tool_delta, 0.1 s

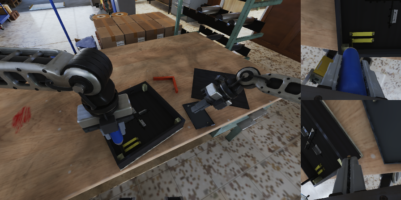R 187 420 323, -62 79 0, 79 62 5, 2. L -101 333 173, 0 100 0, 94 1 35, 31. Base. Head -1 48. Camera 1274, 0 75 67, 100 0 0

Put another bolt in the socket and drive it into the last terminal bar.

R498481511515503470498 L500500504500500500469 B500500500
